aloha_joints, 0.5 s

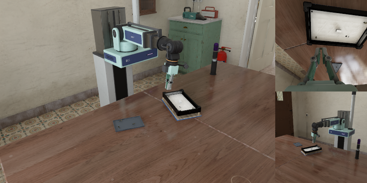R joints 7 90 42 40 -8 -91 -81, 579 -94 110, -4 -14 -99, 97 -26 0, 6. Torso joints 605. Base. Camera 1399 -908 658, -72 53 -44, 61 79 -5
[0.115, 1.572, 0.042, 0.040, -0.144, -1.594, -1.422, 0.06, 0.605, 0.000, 0.000, 0.000]

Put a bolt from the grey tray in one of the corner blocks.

[0.103, 1.564, 0.026, 0.023, 0.252, -1.535, -1.452, 0.05, 0.605, 0.000, 0.000, 0.000]
